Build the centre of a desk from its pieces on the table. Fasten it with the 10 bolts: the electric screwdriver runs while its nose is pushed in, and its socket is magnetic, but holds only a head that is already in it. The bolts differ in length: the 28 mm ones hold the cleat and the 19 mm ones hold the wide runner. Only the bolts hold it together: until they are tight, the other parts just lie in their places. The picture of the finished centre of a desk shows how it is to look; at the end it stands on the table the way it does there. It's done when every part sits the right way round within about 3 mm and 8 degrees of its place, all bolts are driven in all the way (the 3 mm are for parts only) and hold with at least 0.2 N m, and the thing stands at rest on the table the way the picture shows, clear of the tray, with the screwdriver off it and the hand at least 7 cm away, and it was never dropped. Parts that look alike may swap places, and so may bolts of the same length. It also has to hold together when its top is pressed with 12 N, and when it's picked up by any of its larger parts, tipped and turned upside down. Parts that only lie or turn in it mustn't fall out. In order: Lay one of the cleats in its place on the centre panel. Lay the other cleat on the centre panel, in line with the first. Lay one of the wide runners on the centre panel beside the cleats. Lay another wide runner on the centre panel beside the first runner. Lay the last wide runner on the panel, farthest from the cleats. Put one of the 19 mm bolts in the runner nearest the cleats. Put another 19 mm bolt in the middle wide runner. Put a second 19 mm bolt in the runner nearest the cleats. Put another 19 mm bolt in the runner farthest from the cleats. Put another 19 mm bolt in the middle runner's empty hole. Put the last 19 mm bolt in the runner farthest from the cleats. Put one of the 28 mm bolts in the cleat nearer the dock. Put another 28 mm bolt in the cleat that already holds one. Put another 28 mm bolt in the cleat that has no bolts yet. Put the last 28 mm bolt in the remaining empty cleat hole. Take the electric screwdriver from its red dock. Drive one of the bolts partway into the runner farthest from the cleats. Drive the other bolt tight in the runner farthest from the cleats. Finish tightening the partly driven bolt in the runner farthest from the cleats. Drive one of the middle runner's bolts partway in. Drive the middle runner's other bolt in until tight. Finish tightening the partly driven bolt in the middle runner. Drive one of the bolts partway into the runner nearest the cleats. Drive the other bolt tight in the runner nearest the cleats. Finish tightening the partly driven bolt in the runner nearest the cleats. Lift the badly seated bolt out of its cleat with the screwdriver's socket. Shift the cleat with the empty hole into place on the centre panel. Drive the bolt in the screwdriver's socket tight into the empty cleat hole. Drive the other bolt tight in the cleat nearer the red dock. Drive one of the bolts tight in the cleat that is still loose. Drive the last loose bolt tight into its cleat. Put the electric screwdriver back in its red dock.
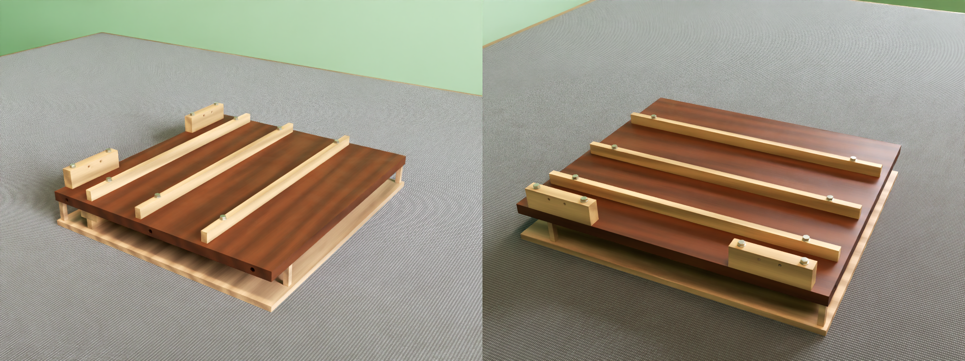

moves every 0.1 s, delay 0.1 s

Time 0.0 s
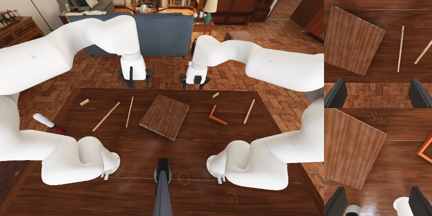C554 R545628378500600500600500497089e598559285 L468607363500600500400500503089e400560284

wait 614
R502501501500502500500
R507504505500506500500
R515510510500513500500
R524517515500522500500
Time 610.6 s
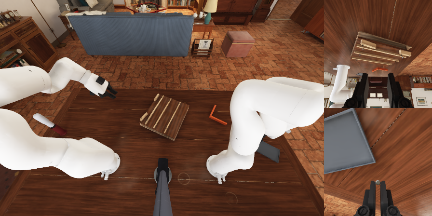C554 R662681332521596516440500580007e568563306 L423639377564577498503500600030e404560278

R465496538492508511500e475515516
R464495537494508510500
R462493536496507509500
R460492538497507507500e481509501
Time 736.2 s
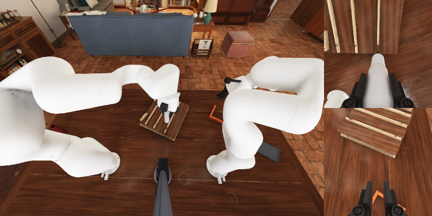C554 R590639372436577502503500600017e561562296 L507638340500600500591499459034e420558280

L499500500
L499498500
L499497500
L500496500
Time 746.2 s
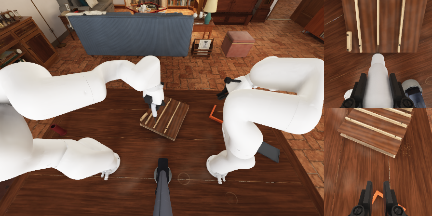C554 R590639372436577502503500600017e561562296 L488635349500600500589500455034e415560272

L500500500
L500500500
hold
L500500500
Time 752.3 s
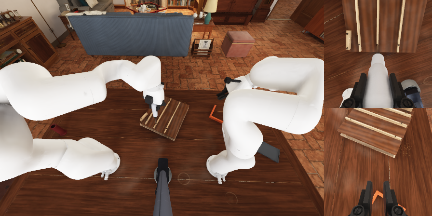C554 R590639372436577502503500600017e561562296 L489634349500600500591500459034e416560272

L500491500500482500500
L499490500500481500500
L500492500500483500500
L500494500500486500500
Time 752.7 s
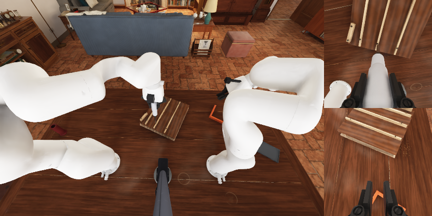C554 R590639372436577502503500600017e561562296 L489631349500600499599500483034e416560271

L499496500500491500500
hold
L500498500
hold
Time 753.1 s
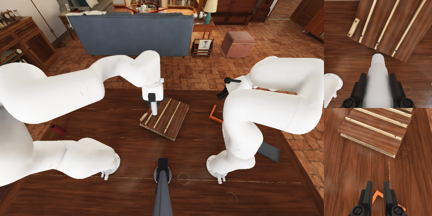C554 R590639372436577502503500600017e561562296 L488629349500600500600500497034e416560270

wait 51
L500502500
L500504501
L500505501
L500504501
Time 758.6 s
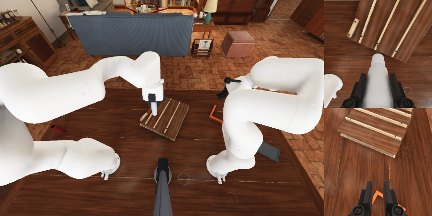C554 R590639372436577502503500600017e561562296 L489631349500600500600500497034e417560270

L499504500
L499504500
L500504501
L500504501
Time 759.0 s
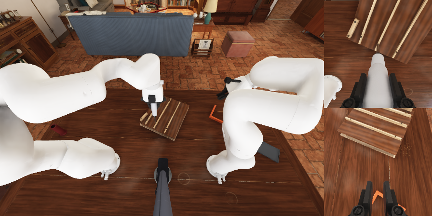C554 R590639372436577502503500600017e561562296 L488633349500600500600500497034e417560271

hold
hold
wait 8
L500500501
L500501501
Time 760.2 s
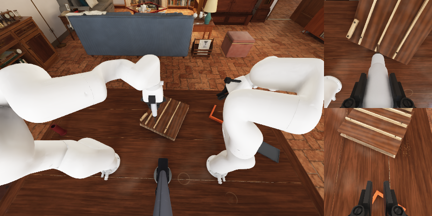C554 R590639372436577502503500600017e561562296 L488634349500600500600500497034e417560271

hold
hold
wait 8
L500500500
hold
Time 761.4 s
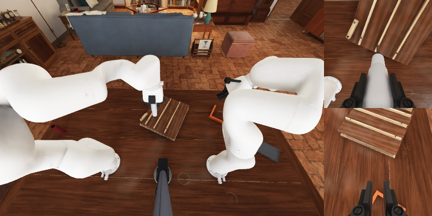C554 R590639372436577502503500600017e561562296 L488634350500600500600500497034e417560271

L500500500
hold
L500500500
hold
L500500500
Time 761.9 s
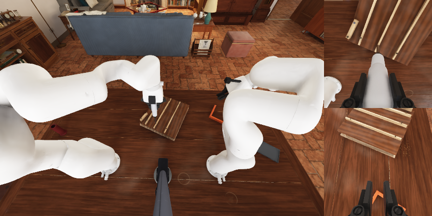C554 R590639372436577502503500600017e561562296 L488635350500600500600500497034e417560271

hold
L500500500
L500500500
L500500500
L500500500
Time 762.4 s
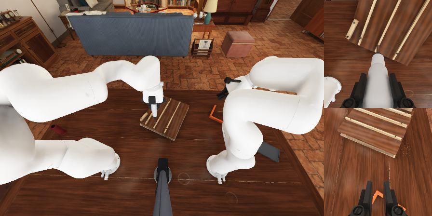C554 R590639372436577502503500600017e561562296 L488635350500600500600500497034e417560271

L500500500
hold
L500500500
hold
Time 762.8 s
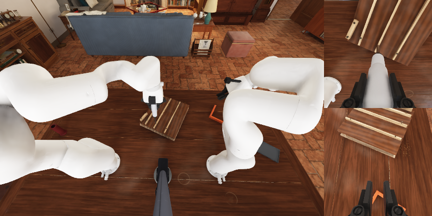C554 R590639372436577502503500600017e561562296 L488635350500600500600500497034e417560271

hold
hold
hold
hold
hold
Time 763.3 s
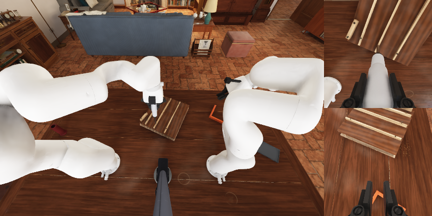C554 R590639372436577502503500600017e561562296 L488635350500600500600500497034e417560271

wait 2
L501500499
L502500498
L502500498
hold
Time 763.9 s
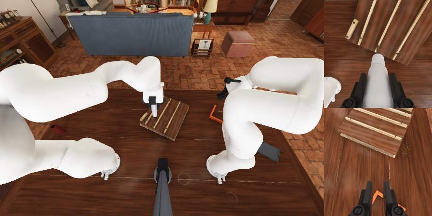C554 R590639372436577502503500600017e561562296 L489636349500600500600500497034e417560271

L501499500
hold
hold
L500500500
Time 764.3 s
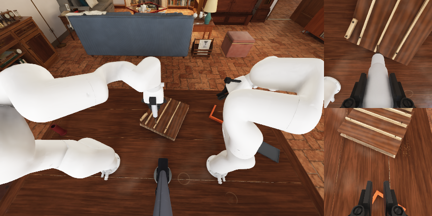C554 R590639372436577502503500600017e561562296 L489636349500600500600500497034e417560271

hold
hold
hold
hold
